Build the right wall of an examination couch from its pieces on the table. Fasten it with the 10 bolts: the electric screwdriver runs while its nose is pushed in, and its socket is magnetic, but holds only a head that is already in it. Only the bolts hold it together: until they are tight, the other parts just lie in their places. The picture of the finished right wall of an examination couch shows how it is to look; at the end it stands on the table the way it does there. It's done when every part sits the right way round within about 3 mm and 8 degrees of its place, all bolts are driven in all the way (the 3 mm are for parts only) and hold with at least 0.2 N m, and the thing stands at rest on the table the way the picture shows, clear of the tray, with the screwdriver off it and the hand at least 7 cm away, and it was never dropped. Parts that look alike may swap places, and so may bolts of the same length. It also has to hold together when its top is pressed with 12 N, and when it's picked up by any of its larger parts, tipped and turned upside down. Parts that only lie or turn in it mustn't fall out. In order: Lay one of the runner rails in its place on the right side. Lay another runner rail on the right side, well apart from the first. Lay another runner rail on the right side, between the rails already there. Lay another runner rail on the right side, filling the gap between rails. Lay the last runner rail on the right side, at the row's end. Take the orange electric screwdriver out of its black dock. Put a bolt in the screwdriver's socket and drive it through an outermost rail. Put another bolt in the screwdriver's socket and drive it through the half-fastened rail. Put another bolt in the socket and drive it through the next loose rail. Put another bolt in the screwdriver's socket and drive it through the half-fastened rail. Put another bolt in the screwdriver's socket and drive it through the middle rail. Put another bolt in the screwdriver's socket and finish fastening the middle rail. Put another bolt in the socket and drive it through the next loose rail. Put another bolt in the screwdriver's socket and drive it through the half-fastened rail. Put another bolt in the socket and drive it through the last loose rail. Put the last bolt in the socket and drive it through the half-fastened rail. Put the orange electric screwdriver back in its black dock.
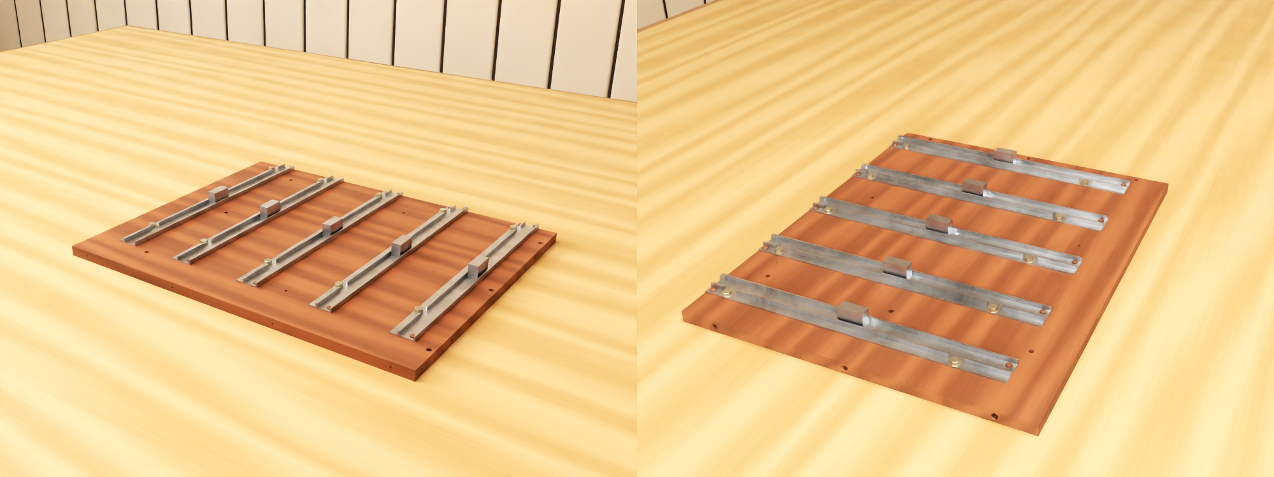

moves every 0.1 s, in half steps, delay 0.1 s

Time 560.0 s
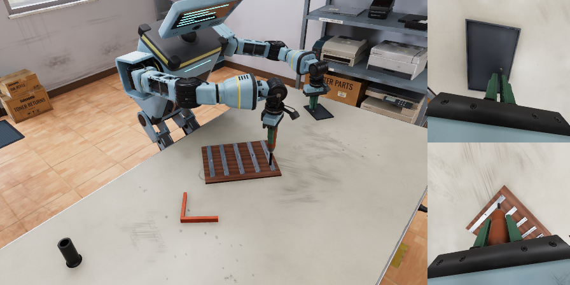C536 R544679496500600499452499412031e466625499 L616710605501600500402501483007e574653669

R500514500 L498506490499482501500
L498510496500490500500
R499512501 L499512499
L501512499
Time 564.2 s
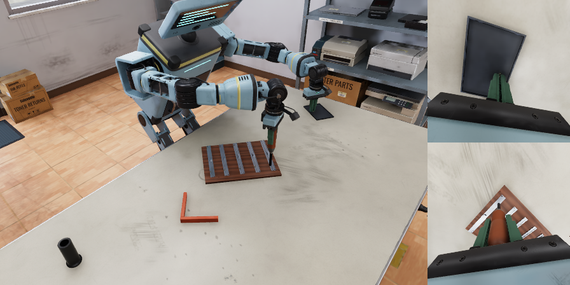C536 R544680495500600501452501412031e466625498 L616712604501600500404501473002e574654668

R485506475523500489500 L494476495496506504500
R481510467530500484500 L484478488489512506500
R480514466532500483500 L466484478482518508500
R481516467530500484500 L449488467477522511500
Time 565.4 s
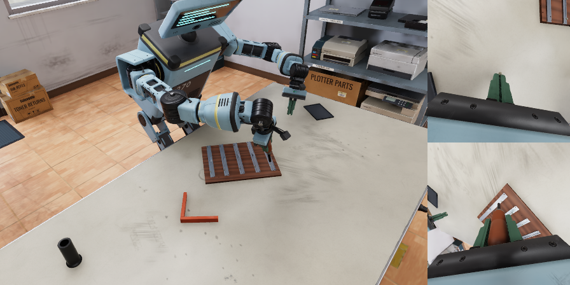C536 R538675486518591538457542420031e455632489 L576704580477587456404486522002e570658678

R512468565503498503500e504482504 L415492454466522502500
R516468584502498504500 L421490456467520500500
R518472591502498504500 L431490460469518499500
R516480590504498504500 L442494466470518500500
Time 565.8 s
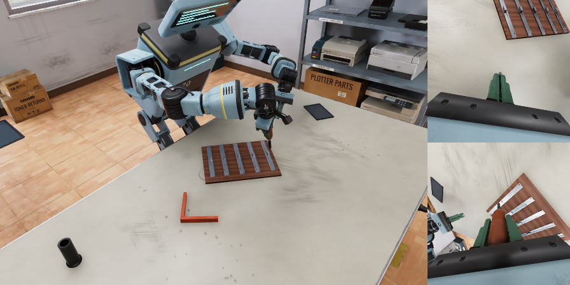C536 R541668505514591540456542420031e457629491 L557702569468572439409494541002e567662679

R518478591504498504500e521488513 L456494474476514500500e497516503
R513480593503498503500 L467496483482508500500
R516480595502496504500 L481496491489504501500
R518480594502496504500
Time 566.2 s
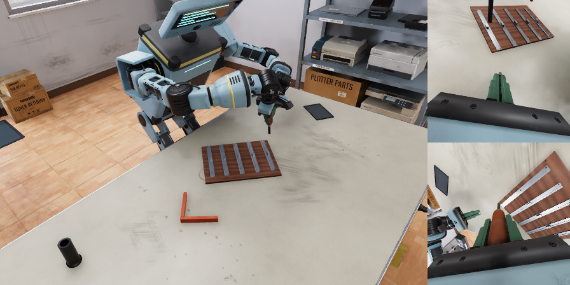C536 R544665523511590541457542420031e462627494 L551701566464565433412500547002e567665679

R517488588504498504500e531488528 L500502500
R516490581504498504500
R512494573
R513502560503498503500
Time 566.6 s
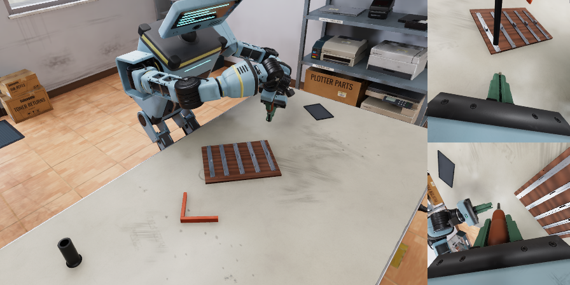C536 R548663541508590543457542420031e469625501 L551701566464565433412499547002e567665679

R514508542503498503500
R510514525
R505512510501500501500
hold
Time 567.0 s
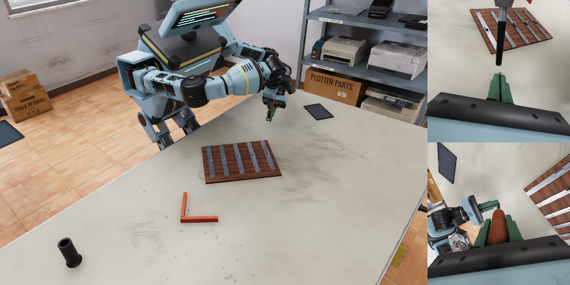C536 R550665547506589545457542420031e472627504 L551701566464565433412499547002e567665679

hold
R500498500
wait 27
R499504504
R498514511
R498518511
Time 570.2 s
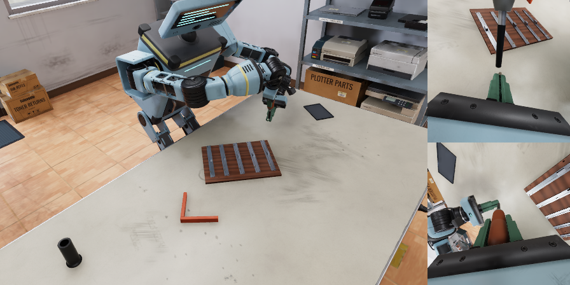C536 R550667549506589545457543421031e472628504 L551701566464565433412499547002e567665679

R498514509
R497506506 L500498500
R496502504
R489500506497502495500
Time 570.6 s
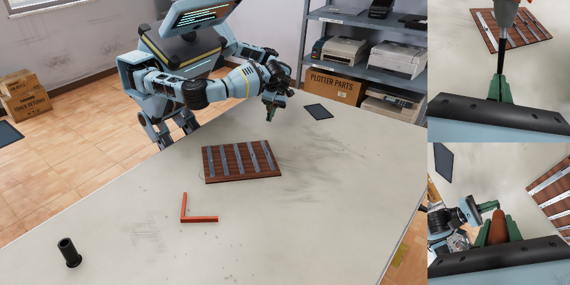C536 R549669550506589545457543421031e472629504 L551701566464565433412499547002e567665679

R482500511492506488500e475486474
R481498512489498482500 L499496499499500499500e501500499
R482500511487480475500e478492477
R486504509486454468500
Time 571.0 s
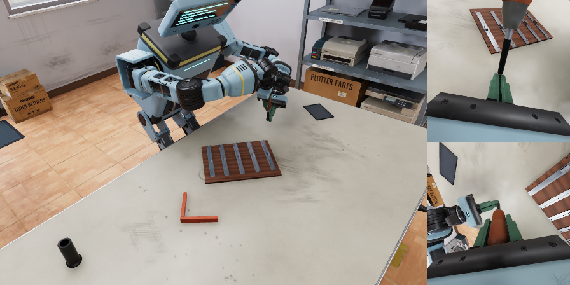C536 R545669552517591538466542416031e466627498 L551702566464566433412500547002e567665679

R496498502482426463500
R501504501481412464500
R503502500481410464500e504510504
R501502501481414464500
